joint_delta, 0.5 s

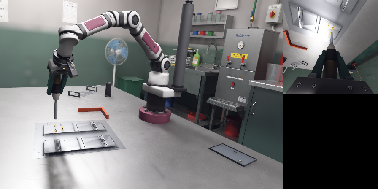R joints -13 47 67 -56 85 83, 510 -3 169, 6 -49 -87, 99 13 -1, 33. Camera 711 862 376, -57 -79 -22, -82 56 10

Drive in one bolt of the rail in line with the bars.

R415613305461644472467
